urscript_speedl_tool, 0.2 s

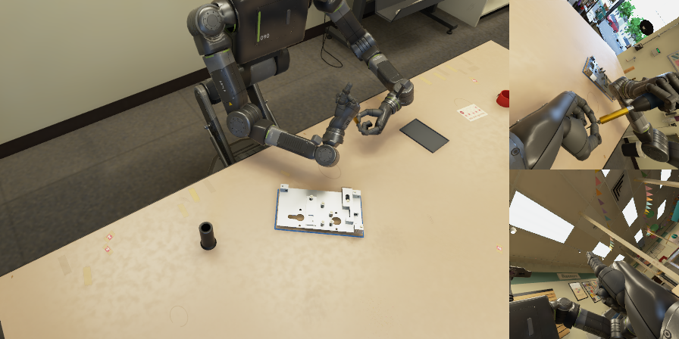R 259 797 1004, -21 -37 90, 80 -59 -6, 0, tips 67 94 79, 22 33 69, 5 28 64, -11 25 60, -27 39 73. L 344 969 1010, -99 9 -8, -11 -34 93, 0, tips 18 -38 106, 19 -52 108, 7 -43 69, -10 -41 62, -22 -40 55. Base. Camera 1057, 0 77 64, 100 0 0

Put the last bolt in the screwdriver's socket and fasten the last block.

speedl(in_tool([0.000, 0.000, 0.000, 0.00, 0.00, 0.00]), a=5) # right
rq_move(255) # right
set_thumb([0.000, 0.000, 0.000]) # right
set_index([0.000, 0.000, 0.000]) # right
set_middle([0.000, 0.000, 0.000]) # right
set_ring([0.000, 0.000, 0.000]) # right
set_little([0.000, 0.000, 0.000]) # right
speedl(in_tool([-0.002, 0.000, 0.000, -0.01, -0.23, -0.02]), a=5) # left
rq_move(255) # left
set_thumb([0.000, 0.000, 0.000]) # left
set_index([0.000, 0.000, 0.000]) # left
set_middle([0.000, 0.000, 0.000]) # left
set_ring([0.000, 0.000, 0.000]) # left
set_little([0.000, 0.000, 0.000]) # left
set_base([0.000, 0.000, 0.00])
